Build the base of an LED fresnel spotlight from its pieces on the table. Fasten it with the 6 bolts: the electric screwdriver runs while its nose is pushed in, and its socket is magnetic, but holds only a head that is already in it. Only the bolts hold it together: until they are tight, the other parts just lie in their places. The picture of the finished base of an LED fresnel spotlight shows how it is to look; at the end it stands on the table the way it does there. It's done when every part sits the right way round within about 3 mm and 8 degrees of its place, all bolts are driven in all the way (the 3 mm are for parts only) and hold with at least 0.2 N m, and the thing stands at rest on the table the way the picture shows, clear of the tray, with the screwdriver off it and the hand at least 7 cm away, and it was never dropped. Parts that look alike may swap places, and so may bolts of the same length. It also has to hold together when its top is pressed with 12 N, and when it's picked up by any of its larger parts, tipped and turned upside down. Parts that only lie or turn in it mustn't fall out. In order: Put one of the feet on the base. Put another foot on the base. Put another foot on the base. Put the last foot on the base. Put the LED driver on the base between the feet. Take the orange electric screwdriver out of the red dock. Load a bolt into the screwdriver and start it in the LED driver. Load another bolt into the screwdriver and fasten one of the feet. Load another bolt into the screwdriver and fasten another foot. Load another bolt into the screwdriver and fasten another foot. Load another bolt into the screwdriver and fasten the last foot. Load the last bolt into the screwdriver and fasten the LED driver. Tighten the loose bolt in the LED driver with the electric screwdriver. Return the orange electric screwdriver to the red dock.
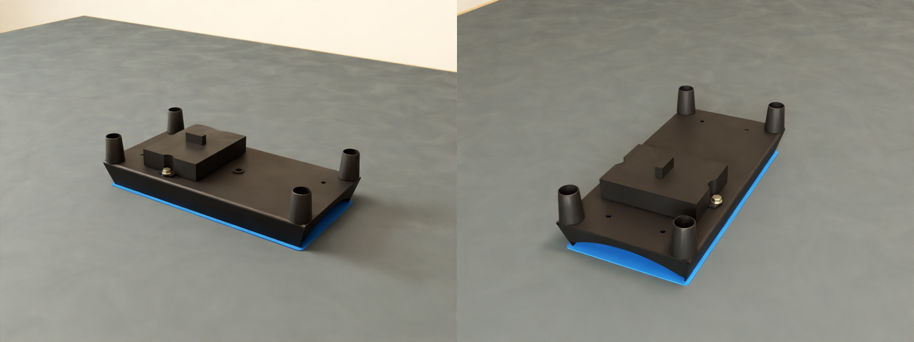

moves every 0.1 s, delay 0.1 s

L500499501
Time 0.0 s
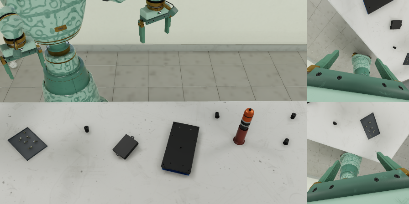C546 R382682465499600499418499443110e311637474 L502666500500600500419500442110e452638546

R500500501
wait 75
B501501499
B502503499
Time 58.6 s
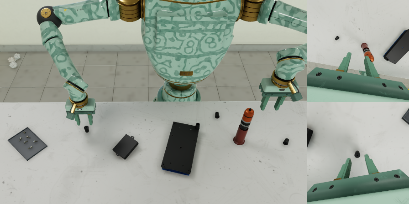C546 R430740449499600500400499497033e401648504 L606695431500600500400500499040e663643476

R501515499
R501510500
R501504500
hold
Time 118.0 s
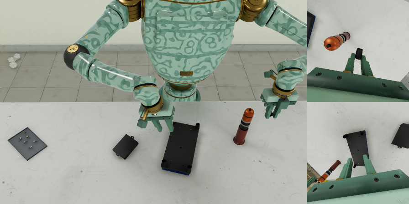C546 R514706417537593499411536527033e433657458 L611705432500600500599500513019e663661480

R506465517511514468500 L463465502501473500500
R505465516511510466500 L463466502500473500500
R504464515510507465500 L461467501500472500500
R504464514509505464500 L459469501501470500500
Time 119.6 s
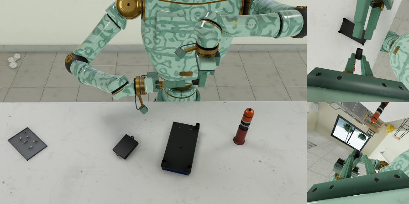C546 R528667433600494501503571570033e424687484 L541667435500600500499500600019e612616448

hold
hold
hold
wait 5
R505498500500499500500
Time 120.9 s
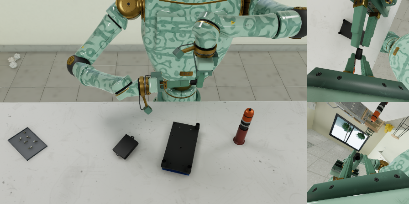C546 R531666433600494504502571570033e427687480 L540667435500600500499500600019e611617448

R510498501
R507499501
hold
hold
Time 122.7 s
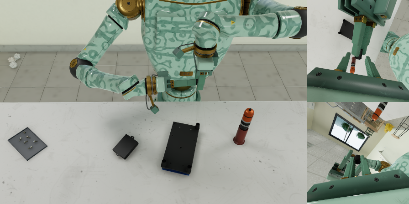C546 R537665433600494505501571570017e430687478 L540667435500600500499500600045e611616448

L503498500
L508493500
L512488499500500504500
L512484499500500511500
L506483499500499519500
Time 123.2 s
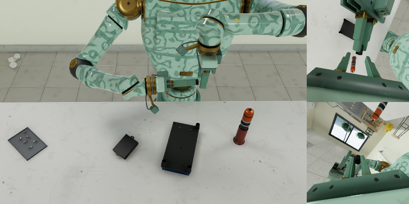C546 R536665433600494505501571570017e430687478 L543664434497600500499500600045e615616449

L496487499500500527500e537534502
Re503503501 L488492499500500531500
L486493498501500532500e530550505
L485490499500500533500
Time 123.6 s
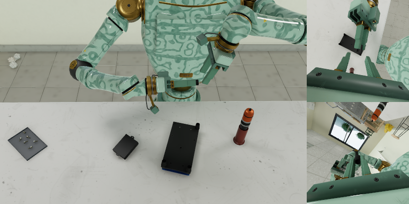C546 R537666433600494504501571570017e430689477 L542659434461592500499499600045e630628450

L486493499500500533500
L486491497500500534500
L486490498500500534500
L487489499499500534500
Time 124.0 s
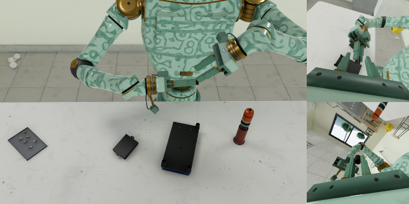C546 R537665433600494504501571570017e430688478 L536655433422563500499499600045e640651455

L487488500499500534500
L485489499500500532500
L482491497500500527500
L481493498500500519500
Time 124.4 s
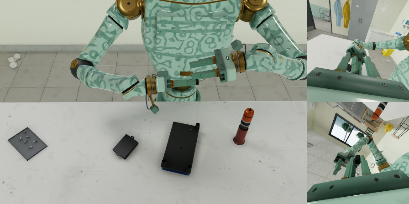C546 R537665433600494505501571570017e430688478 L530650432402518499499500600045e639675462

L484496500501500510500
L489499501501500504500
hold
L499500501
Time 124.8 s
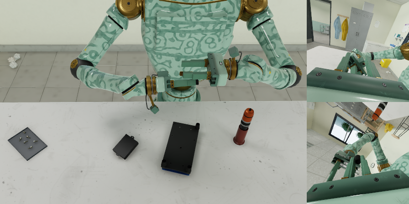C546 R537665433600494505501571570017e430688478 L524648431400500499499499600045e631685464

L500499501
hold
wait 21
R496501500499500501500 L504500501
R487503501498500502500 L512500500
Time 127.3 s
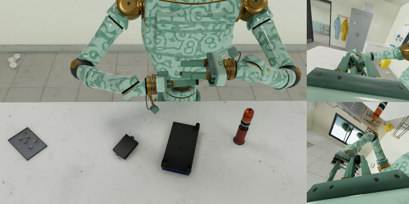C546 R537665433600494505501571570017e430688478 L523648431400500499499499600045e631685464

R482509503496499509500 L523501500500500499500
R483520506491499521500 L534503502501500496500
R488528508488498530500 L542507502502500490500
R494531510487497533500 L546515500504499481500
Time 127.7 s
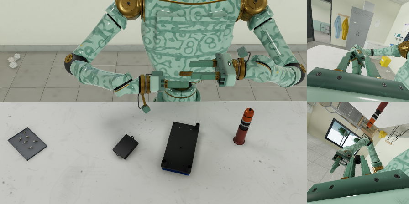C546 R530670434599510505489576564017e424682479 L533649431400503499499499600045e639684468

R496532510486495534500 L545521499507499473500
R497531509486493534500 L541524499508498468500
R497529509486491532500 L536525499508497466503
R496528510485488530500 L535526500509495466500
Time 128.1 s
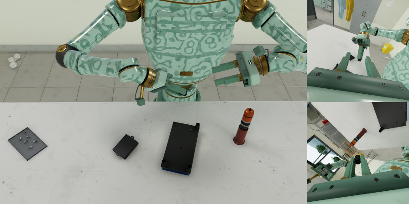C546 R528684439582558505447571546017e422668472 L552657431408538499495491599045e654667471

R496526510485484528500 L535525501510492467495
R497525509484479526500 L535525501511489468500
R497525509485475522500 L536525501512484471500
R497523509486472519500 L536524500513480474500
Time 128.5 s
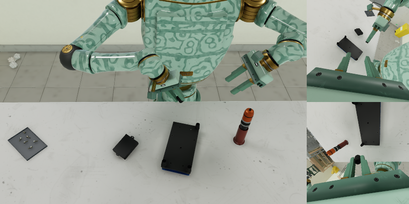C546 R527696443549587502414549513017e430661460 L567669432437577499476482596043e657652470

R498520509488471516500 L535522500512477477500
R500520509489469513500 L535522501511474479500
R500519508491467511500e519509492 L534521501510472482503
R500518508492466509500 L532520501508470485500
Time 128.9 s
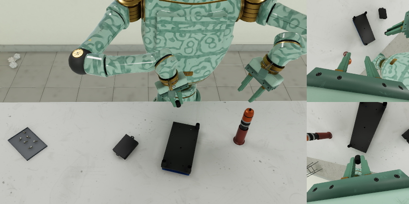C546 R526706446526597501410524465017e440660454 L582679432468595499439480576043e659643471

R501518508493466507500 L531519500507468486495
R501517507494466506500 L529518501505468488500
R501516507495465506500 L528517500503469490500
R501515507495465505500 L524515500502473492500
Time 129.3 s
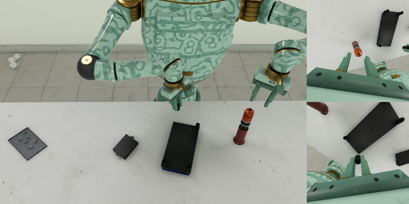C546 R526715449513599500439508421017e446665452 L596688431489599500407490536041e661640474

R500516507496464505500e511514501 L520511500502477493500
R499518507497465506500 L514507500501484495500
R500522506498468506500 L508504500500490497500
R500527505499472505500 L503502500
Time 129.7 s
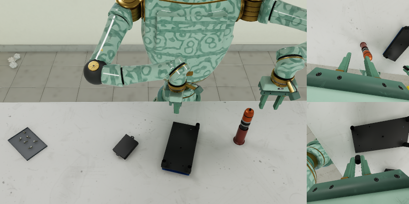C546 R526722452505600499489500401017e451671452 L605694430499600500400499502041e663640476

R501527505499480503500
R500520503499491501500
R500512501500497500500
R500505501
